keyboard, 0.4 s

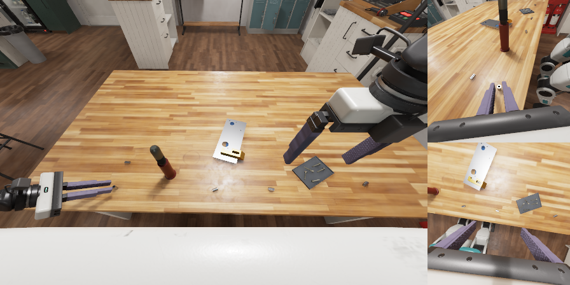R 240 285 158, 0 100 1, 100 0 0, 128. L -401 536 172, 65 67 36, 49 0 -87, 20. Base. Head 0 55. Camera 577, 0 82 57, 100 0 0

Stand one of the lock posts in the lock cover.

L> a1 f2 s1
